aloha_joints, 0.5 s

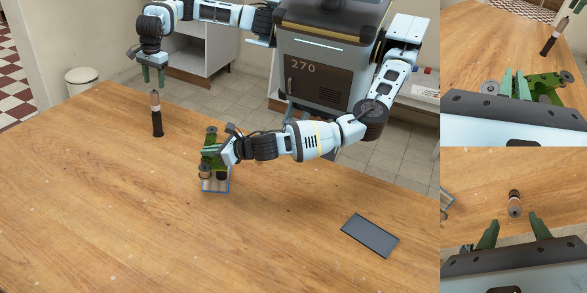R joints 133 79 -105 99 -86 93 -160, 443 -500 240, 0 -1 -100, 0 -100 1, 59. L joints 97 4 -88 55 -45 35 -69, 604 -160 167, 9 -90 -42, -100 -10 0, 8. Torso joints 433. Base. Camera 1327 321 861, -68 -40 -61, -53 85 3
[1.685, 0.073, -1.536, 0.959, -0.794, 0.603, -1.205, 0.08, 2.320, 1.378, -1.839, 1.725, -1.500, 1.619, -2.799, 0.54, 0.433, 0.000, 0.000, 0.000]

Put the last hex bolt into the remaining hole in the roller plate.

[1.666, 0.061, -1.527, 0.932, -0.794, 0.610, -1.230, 0.00, 2.320, 1.379, -1.839, 1.726, -1.501, 1.619, -2.799, 0.54, 0.433, 0.000, 0.000, 0.000]
